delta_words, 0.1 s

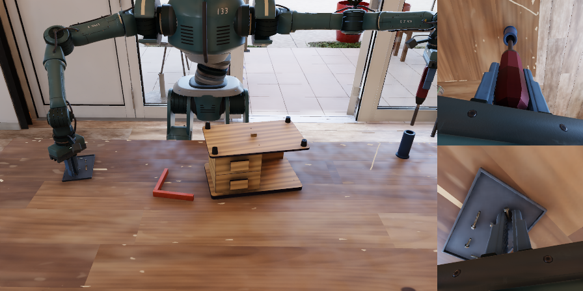R -501 738 1022, 0 100 0, -55 0 -84, 8. L 696 463 1146, 0 100 0, 30 0 95, 31. Base. Camera 753, 0 53 85, 100 0 0

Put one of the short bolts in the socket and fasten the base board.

R right 0 close 8 L up 1 tipaway 0 close 31 B500500500
